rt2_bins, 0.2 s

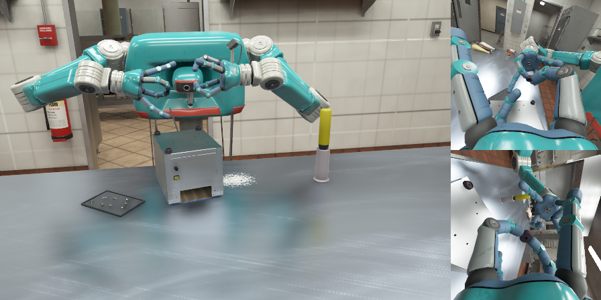R 437 -63 1055, -1 98 -20, 82 12 55, 14, tips 0 -14 110, 81 0 120, 0 14 111, -77 0 121. L 456 2 1091, 0 -100 0, -50 0 87, 28, tips 0 21 111, 96 0 109, 0 -20 111, -95 0 110. Base. Camera 1452 -34 1229, -94 11 -33, 13 99 -2

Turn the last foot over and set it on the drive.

0 137 142 147 155 140 127 255 128 128 128 128 128 128 128 128 128 128 128 128 128 128 128 128 128 128 198 128 128 128 128 128 128 128 128 128 128 128 128 128 128 128
